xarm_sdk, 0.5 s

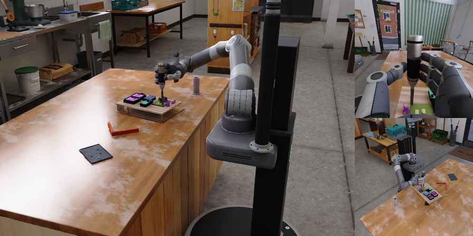R 516 -244 218, 17 99 0, 99 -17 0, 28, tips 0 -27 176, 30 24 178, 0 24 177, -30 24 178. Base. Camera -206 1396 751, 34 -86 -39, -93 -36 -2
arm.set_servo_cartesian([516.3, -244.0, 217.8, 164.2, -89.8, 96.0])
arm.set_gripper_position(154)
arm.move_thumb(0.0, -27.0, 175.9)
arm.move_index(30.3, 23.8, 178.1)
arm.move_middle(0.0, 24.0, 177.2)
arm.move_ring(-30.3, 24.1, 177.7)
base.move(0.0, 0.0, 0.0)

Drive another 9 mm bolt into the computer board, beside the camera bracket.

arm.set_servo_cartesian([516.3, -244.2, 220.3, 164.0, -89.7, 96.2])
arm.set_gripper_position(71)
arm.move_thumb(0.0, -0.1, 165.0)
arm.move_index(30.3, 9.7, 173.9)
arm.move_middle(0.0, 9.2, 172.2)
arm.move_ring(-30.3, 9.6, 173.0)
